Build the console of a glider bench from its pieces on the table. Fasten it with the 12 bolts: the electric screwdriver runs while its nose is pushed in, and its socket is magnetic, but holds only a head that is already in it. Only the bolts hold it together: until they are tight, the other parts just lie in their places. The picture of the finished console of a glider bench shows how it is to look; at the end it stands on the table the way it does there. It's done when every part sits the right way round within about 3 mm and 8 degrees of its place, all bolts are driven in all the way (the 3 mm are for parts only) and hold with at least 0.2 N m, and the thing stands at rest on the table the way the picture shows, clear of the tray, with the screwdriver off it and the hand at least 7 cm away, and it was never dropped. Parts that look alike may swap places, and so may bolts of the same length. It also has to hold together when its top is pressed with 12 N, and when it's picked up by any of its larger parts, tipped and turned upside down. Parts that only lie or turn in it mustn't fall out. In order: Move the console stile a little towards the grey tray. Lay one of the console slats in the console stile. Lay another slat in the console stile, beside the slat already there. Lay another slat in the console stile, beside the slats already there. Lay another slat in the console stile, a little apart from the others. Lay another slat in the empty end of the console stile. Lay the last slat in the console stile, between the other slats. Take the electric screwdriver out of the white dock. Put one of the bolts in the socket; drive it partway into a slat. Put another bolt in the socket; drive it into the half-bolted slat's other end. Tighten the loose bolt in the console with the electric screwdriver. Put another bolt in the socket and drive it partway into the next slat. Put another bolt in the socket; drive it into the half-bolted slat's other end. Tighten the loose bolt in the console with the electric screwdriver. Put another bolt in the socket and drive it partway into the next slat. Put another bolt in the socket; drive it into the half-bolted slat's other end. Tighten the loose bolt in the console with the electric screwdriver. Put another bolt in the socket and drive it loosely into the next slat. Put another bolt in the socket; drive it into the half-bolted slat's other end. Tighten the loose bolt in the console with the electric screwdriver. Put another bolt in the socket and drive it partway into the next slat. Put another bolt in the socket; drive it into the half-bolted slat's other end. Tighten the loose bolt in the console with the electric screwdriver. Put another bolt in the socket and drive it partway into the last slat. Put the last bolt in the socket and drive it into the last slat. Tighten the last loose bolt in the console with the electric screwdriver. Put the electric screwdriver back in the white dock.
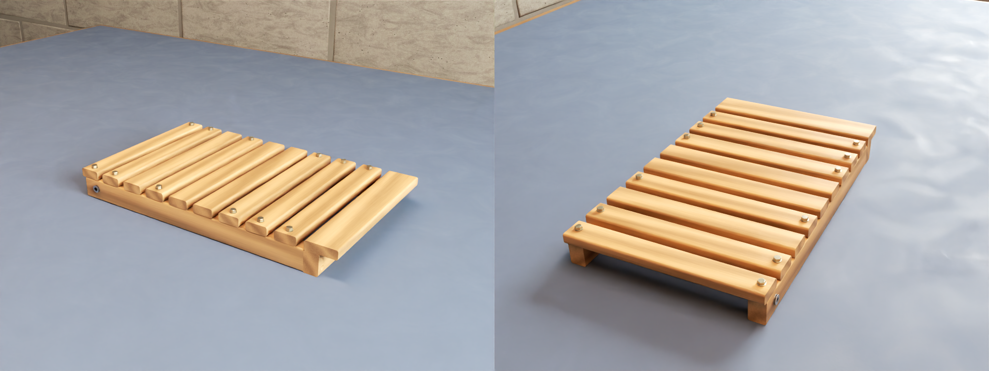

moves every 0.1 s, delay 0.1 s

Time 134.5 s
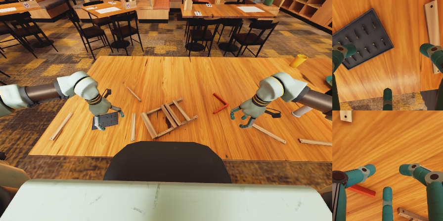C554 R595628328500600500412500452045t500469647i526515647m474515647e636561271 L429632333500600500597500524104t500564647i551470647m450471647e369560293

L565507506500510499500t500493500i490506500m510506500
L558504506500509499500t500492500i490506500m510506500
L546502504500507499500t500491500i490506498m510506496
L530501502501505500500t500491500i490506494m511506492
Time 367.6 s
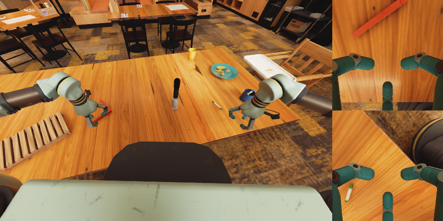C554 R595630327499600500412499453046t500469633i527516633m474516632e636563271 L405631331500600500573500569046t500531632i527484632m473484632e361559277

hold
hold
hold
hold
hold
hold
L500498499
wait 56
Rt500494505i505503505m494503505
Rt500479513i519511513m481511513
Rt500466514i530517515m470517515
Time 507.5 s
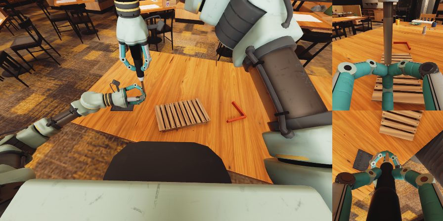C554 R473562347498600501494501400022t500480646i514508646m481511646e538519320 L473601348595509529530450418000t500507632i507496633m493496633e372594276

Rt498522488
Rt498522488 Li495503496
Rt498522488m525482483 Lt500496497m506504495
Rt498522488 Lt500495497i494504495m507504495
Rt498522488 Li493505494m508504494
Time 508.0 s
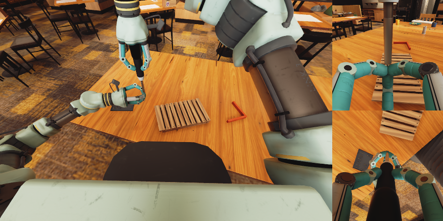C554 R473561347498600501494501400022t500480646i514508646m481511646e538519320 L473600348595509529529450418000t500507632i506496633m493496633e372594276

Rt498522488 Lt500494496
Rt498522488
Rt498522488 Lm508505494
Rt498522488
Rt498522488
Rt498522488
Rt498522488
Rt498522488
Rt498522488 L501499498
Rt498522488 L501500498
Rt498522488 L500500498
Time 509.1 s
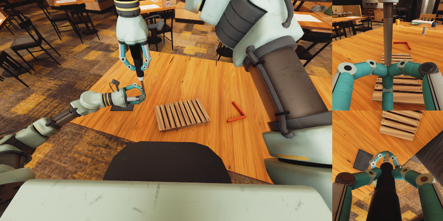C554 R473562347498600501494501400022t500480646i514508646m481511646e538519320 L473601348595509529530451418000t500507633i506495633m493496633e372594276

Rt498522488
R501498498t498522488i482489489 Lt500496497i495504496m506504496
Rt498522488 L500498498t500497498i496503497m505503497
Rt498522488m525482482
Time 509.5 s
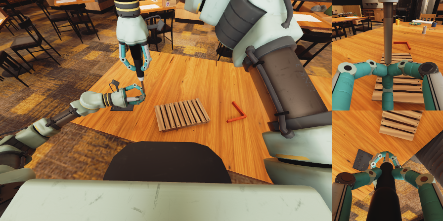C554 R473562347498600501494501400022t500480646i514508646m481511646e538519320 L472601348595509529529450418000t500507633i506495633m493496633e372594276

Rt498522488 L501497499
Rt498522488 L502496499
Rt498522488 L502495499
Rt498522488
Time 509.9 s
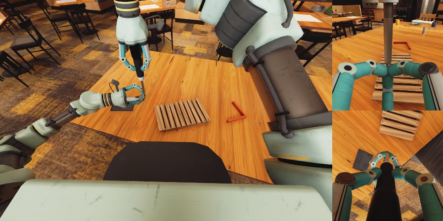C554 R473562347498600501494501400022t500480646i514508646m482511646e538519320 L472600347595509529529450418000t500507633i506495633m492496633e372594276

Rt498522488 Lm506503496
Rt498522489
Rt498522489
Rt498522489 Lt500496497i495504496
Rt498522489 Lm507504495
Rt498522488 Lt500495497i494505495m508504494
Rt498522488
